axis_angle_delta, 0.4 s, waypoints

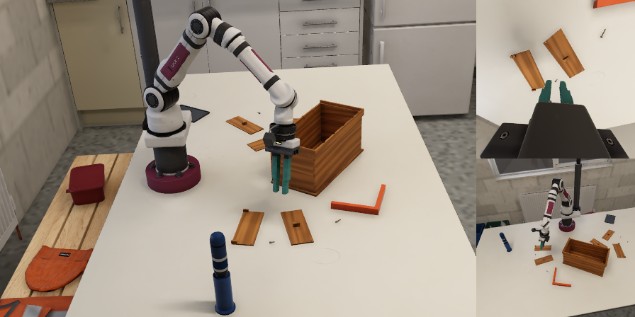R 338 -268 124, -8 -23 -97, 86 -51 5, 16. Camera 363 -1603 975, -8 87 -49, 100 5 -8

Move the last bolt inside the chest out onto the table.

position: 4.3 10.0 6.5; rotation: 0.03 0.04 1.00 28.2
